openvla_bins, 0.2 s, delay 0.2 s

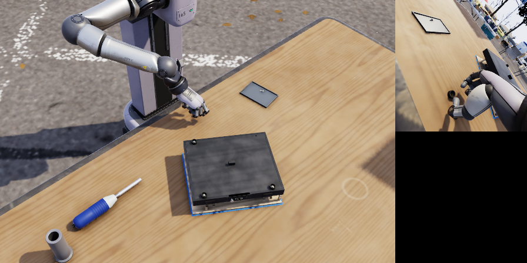R -9 -63 1367, -1 57 82, 87 41 -27, 17, tips 14 19 90, 14 60 92, 5 37 63, -9 34 55. Base. Camera 1788, 1 -64 -77

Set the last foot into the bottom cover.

128 131 131 128 128 128 53 128 128 128 128 128 128 128 128 128 128 128 128 128 128 128
